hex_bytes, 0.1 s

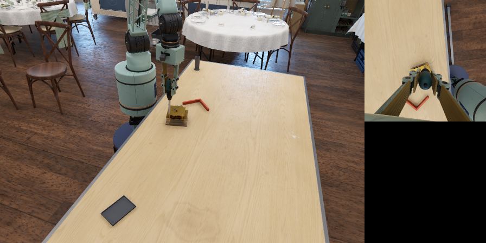R -51 634 1146, -2 100 0, -83 -1 55, 35. Base. Camera 867, 1 59 80, 100 -2 0

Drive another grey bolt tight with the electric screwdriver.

7F6801811800800800FF4800800800
